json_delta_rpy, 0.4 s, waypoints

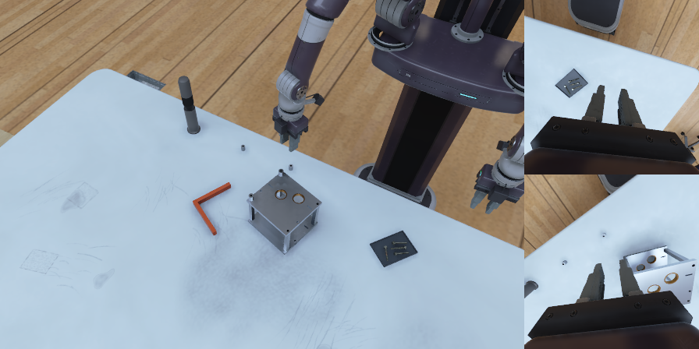R 419 -323 941, -1 1 -100, 35 94 1, 29. L 381 208 969, 0 0 -100, -7 100 0, 27. Base. Camera 1125 -5 1863, -50 -29 -81, -50 87 0

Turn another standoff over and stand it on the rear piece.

{"right": {"position": {"x": -42.1, "y": -5.3, "z": -125.9}, "rotation": {"roll": -0.2, "pitch": 0.0, "yaw": -3.2}}, "left": {"position": {"x": 0.4, "y": -0.3, "z": -0.1}}}
